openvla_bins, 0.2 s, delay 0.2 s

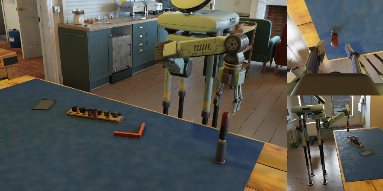R 331 36 1119, -2 93 38, -71 -28 65, 60. Base. Camera 707, 2 -93 -37

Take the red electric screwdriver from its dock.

129 140 132 128 128 128 127 128 128 128
